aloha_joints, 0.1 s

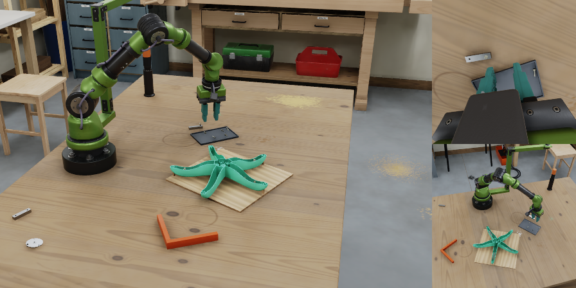R joints -15 43 41 95 -38 58 -75, 310 345 53, -9 14 -99, 86 51 0, 32. Camera 789 -1380 809, -23 87 -44, 97 25 -1
[-0.253, 0.746, 0.714, 1.666, -0.671, 1.008, -1.306, 0.34]

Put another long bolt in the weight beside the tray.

[-0.399, 0.751, 0.608, 1.581, -0.791, 1.131, -1.255, 0.34]
